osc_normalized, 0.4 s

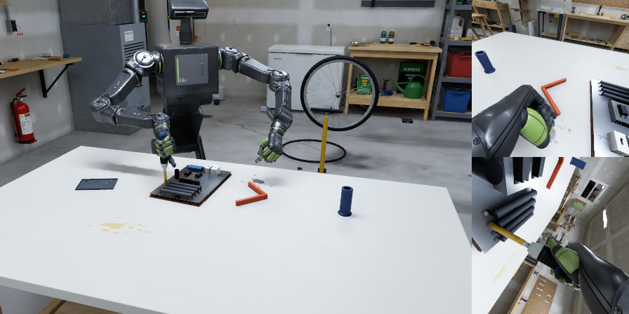R 604 -315 920, 60 -75 -27, 77 63 -4, 0, tips 65 96 78, 21 30 71, 5 29 61, -11 28 56, -27 37 70. L 638 96 858, -17 -61 -77, -98 15 10, 0, tips 21 -44 80, 17 -47 124, 6 -44 74, -10 -40 66, -22 -38 60. Base. Camera 2032 -613 1476, -85 37 -36, 40 92 0

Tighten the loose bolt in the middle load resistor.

[0.004, 0.004, -0.019, 0.000, 0.000, 0.000, 0.99, 0.000, 0.000, 0.000, 0.000, 0.000, 0.000, 0.000, 0.000, 0.000, 0.000, 0.000, 0.000, 0.000, 0.000, 0.000, 0.000, 0.000, 0.000, 0.000, 0.000, 0.000, 1.00, 0.000, 0.000, 0.000, 0.000, 0.000, 0.000, 0.000, 0.000, 0.000, 0.000, 0.000, 0.000, 0.000, 0.000, 0.000, 0.000, 0.000, 0.000]
